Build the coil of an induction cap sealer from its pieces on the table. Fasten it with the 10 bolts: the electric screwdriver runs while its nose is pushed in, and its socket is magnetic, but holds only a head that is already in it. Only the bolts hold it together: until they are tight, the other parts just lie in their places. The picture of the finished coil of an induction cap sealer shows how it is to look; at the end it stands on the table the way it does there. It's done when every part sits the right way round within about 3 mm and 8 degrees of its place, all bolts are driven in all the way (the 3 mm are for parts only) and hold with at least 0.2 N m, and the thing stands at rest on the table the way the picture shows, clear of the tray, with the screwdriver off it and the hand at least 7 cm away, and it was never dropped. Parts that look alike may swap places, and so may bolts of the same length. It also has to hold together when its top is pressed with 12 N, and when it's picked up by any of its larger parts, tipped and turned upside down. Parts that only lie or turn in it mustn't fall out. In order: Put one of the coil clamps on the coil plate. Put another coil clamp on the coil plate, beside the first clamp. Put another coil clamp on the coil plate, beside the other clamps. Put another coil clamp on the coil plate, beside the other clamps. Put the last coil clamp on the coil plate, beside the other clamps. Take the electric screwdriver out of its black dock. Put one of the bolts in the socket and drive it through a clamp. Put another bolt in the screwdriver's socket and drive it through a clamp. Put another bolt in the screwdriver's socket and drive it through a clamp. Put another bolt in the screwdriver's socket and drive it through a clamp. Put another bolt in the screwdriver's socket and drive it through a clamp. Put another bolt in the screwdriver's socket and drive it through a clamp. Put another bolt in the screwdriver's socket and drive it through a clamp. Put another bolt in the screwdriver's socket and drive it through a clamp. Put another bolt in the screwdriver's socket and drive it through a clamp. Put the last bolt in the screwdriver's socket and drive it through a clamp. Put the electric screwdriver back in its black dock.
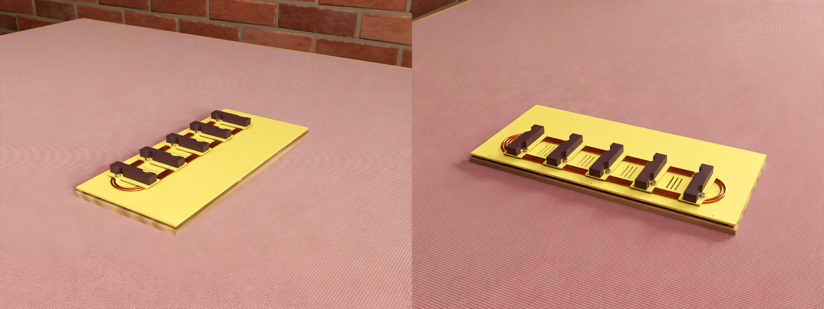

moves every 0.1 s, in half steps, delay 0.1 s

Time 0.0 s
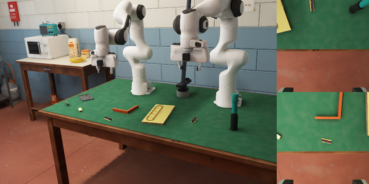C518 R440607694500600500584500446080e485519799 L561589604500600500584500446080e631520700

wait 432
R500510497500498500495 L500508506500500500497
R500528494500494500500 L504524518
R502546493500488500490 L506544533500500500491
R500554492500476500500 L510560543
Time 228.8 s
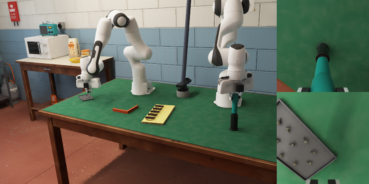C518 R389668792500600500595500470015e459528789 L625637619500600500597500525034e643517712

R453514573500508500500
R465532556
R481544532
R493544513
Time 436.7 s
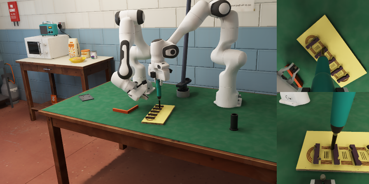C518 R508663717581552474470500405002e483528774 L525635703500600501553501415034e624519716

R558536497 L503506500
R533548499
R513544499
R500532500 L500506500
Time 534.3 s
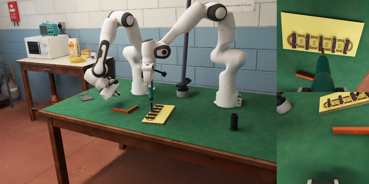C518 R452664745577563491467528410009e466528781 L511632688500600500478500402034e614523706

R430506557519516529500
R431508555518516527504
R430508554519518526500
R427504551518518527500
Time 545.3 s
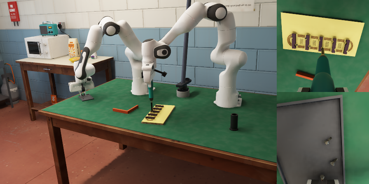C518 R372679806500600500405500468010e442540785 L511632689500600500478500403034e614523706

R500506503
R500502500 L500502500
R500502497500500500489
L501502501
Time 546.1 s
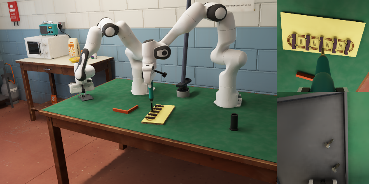C518 R372681806500600500405500468006e440542785 L512633689500600500477500403034e614523706

R511486495
R513498496
R511510500
R503510500
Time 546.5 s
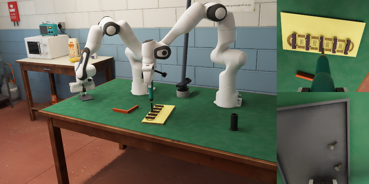C518 R374680805500600500405500468006e442540785 L512633689500600500477500403034e614523706

R500504500500500500514
R500502500500500500505
hold
hold
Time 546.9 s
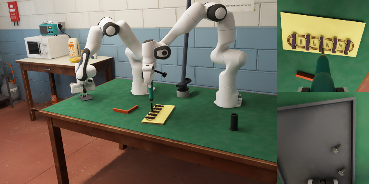C518 R375681806500600500405500468016e441541785 L512633689500600500477500403034e614523706

hold
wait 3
R500496500
R501488501
R500482506500500500503
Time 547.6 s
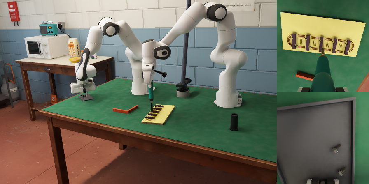C518 R375681806500600500405500468011e441541785 L512633689500600500477500403034e614523706

R496486513
R494494517500500500496
R497500511
hold
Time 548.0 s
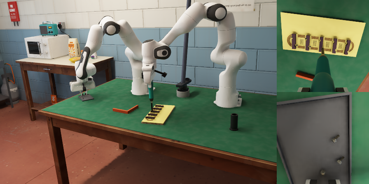C518 R374678807500600500405500468014e443539786 L512633689500600500477500403034e614523706

R500500500
hold
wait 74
R500508500500502500500 L501500501
R500518500 L501494501
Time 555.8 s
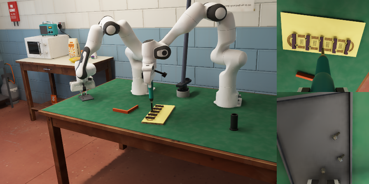C518 R374678808500600500405500468010e442539787 L512633689500600500477500403034e614523706

R500518500
R497508500 L500496497
R499502501
L501500499
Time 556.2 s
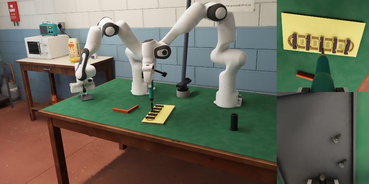C518 R374681808500600500405500469010e440541786 L512633689500600500477500403034e614523706

hold
L499502501
hold
R500502500 L500502500
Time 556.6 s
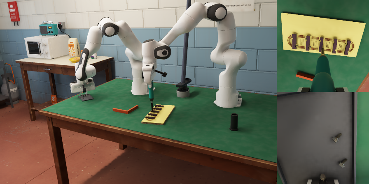C518 R374681809500600500405500469010e440541786 L512633689500600500477500403034e614523706

hold
hold
R500500500
L500498500
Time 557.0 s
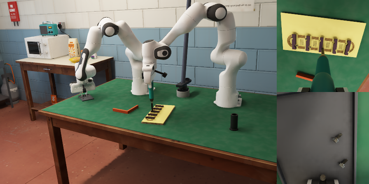C518 R374681808500600500405500469010e440541786 L512633689500600500477500403034e614523706

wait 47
R497498500 L499498499
hold
L500500497
hold
L500502500
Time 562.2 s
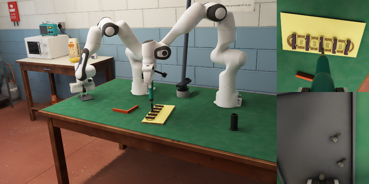C518 R374681808500600500405500469010e440541786 L512634689500600500477500403034e614523705

hold
L501500501
hold
hold
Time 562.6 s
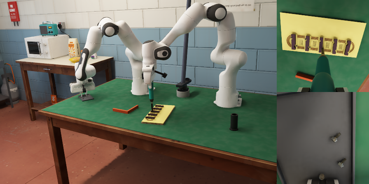C518 R374681808500600500405500469010e440541786 L512634689500600500477500403034e614524705

hold
hold
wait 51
R500500500500500500490
hold
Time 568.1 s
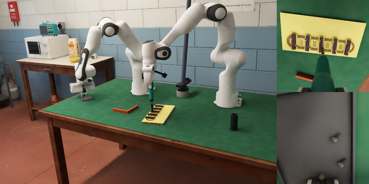C518 R374681808500600500405500469010e440541786 L512634689500600500477500403034e614523705

hold
hold
hold
hold
hold
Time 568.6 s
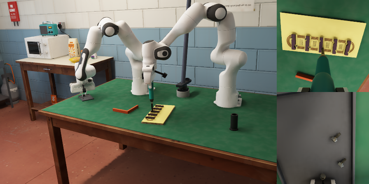C518 R374681808500600500405500469002e440541786 L512634689500600500477500403034e614523705

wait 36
R500498500
R500482500 L500496500
R500462497 L500494500
R509448483 L497494500
R523446467
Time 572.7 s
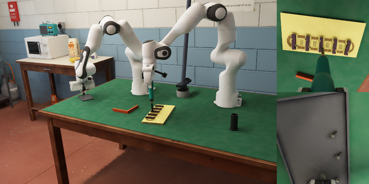C518 R374676808500600500405500469002e443539787 L512633689500600500477500403034e614523705

R541460447500498497500
R555480430499496496500 L500500500
R564492419496494493500 L500502500
R564494414496492490500 L500504500
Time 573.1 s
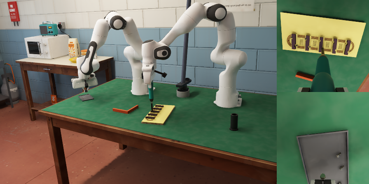C518 R383669795502600499405501467002e454531787 L512634689500600500477500403034e614524705

R561498413493490487500
R560504415490486484500
R558500416489486483500
R558492413489486483500
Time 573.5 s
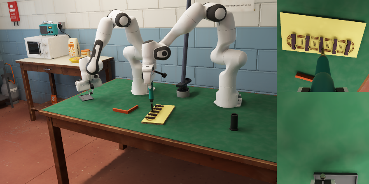C518 R397669777512599495409508459002e461528787 L512634689501600500477500403034e613524705

R560490415488484484500
R560496415486484483500
R560498421486486483500
R561496422486486483500
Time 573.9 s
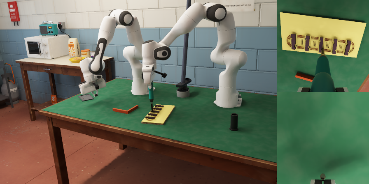C518 R410667759524596488415515449002e465526787 L512634689501600500477500403034e613524705

R565494421483484483500
R571496421483484483500
R575498425483486483500
R579498429483486483500
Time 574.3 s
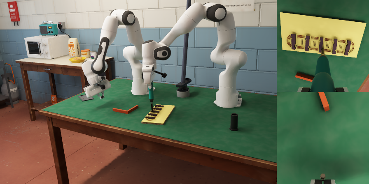C518 R424666742537591482424519438002e468526785 L512634689501600500477500403034e613524705

R582496435481486483500
R587492441481486483500
R589492448481486483500
R589494456479486484500
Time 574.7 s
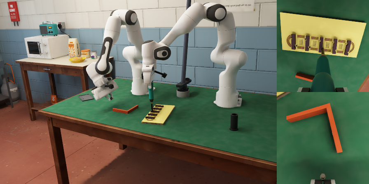C518 R440666730549584476432519429002e470526782 L512634689501600500477500403034e613524705

R593496464479486484500
R600494465479488484500
R601496469480488485500
R599498476480488485500
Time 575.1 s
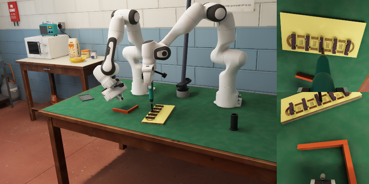C518 R463664721561573469443514419002e474526781 L512634689501600500477500403034e613524705

R601498484480490485500
R605496485479492487500
R603496489480492488500
R602496494483492488500
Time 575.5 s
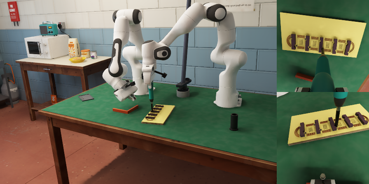C518 R486664717570562465451507413002e478526779 L512634689501600500477500403034e613524705

R601496495485494490500
R602496494487494493500
R599498493492496494500
R592502495494498494500
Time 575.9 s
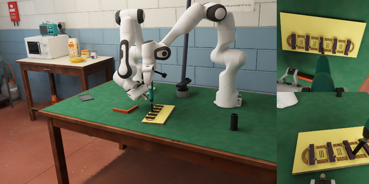C518 R505663716575554462455501411002e483526777 L512634689501600500477500403034e613524705

R569520497e525514471
R547540497
R523546498
R507540499
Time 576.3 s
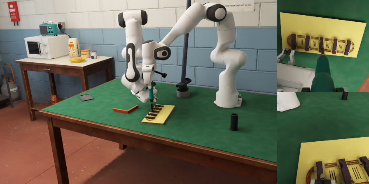C518 R521667715577551462456500410002e487529771 L512634689501600500477500403034e613524705

R500528500
R500516500
R500508500
R501504501
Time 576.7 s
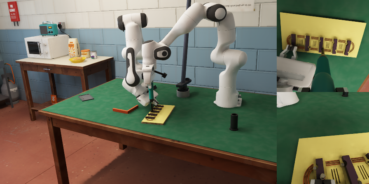C518 R522674715577551462455500410002e487534764 L512634689501600500477500403034e613524705

R503502500
R503504500
hold
hold
R501504501
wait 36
L500502500
L500504500
L500506500
L500508500
